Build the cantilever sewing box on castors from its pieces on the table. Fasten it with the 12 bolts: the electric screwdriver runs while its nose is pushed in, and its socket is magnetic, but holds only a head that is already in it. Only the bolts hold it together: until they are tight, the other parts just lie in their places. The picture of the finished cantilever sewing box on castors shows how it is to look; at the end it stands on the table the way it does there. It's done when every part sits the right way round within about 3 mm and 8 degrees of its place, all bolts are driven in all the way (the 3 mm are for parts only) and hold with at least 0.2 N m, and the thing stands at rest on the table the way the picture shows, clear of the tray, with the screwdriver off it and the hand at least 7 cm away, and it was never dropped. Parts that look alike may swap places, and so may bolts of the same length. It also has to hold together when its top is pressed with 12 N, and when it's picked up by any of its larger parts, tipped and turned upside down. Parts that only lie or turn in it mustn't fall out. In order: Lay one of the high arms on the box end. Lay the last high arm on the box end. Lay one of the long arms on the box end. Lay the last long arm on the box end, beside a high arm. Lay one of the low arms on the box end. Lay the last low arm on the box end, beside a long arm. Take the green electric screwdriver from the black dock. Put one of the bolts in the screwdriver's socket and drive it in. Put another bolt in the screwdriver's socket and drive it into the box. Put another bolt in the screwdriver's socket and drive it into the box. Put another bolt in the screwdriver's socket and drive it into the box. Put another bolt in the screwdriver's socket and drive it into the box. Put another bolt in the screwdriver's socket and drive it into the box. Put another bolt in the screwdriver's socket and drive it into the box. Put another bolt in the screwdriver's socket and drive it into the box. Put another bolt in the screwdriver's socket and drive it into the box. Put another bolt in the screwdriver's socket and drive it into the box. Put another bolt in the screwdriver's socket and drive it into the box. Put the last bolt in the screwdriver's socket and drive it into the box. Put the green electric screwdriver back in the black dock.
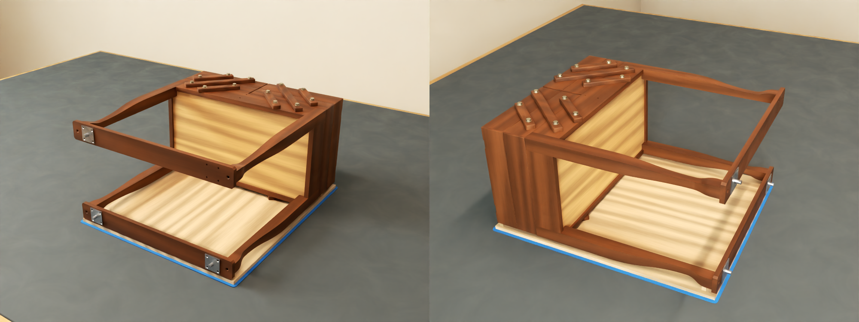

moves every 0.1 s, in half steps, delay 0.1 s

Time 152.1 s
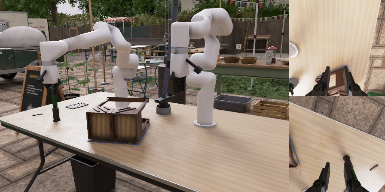C513 R364584631500600500405500531033e461515674 L542564546500600501440501420032e600497636

R411522577500530502500e447518485
R419530577500530500500
R425534580500530500500
R431534586498530502500e452516495
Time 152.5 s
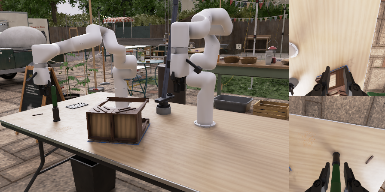C513 R347589645500600500413500550033e449518671 L542564546500600501440501420032e600497636

R441542587500528502500
R443544587500528502500
R440544593500528500500e446522499
R443544589498526500500
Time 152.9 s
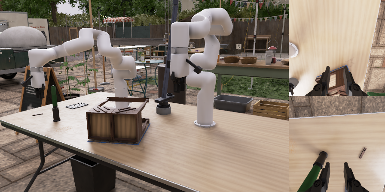C513 R334597663500600500426500567033e439522670 L542564546500600501440501420032e600497636

R443544585500526502500
R445548589500528502500
R449550579500526502500e444534507
R460558564500520502500
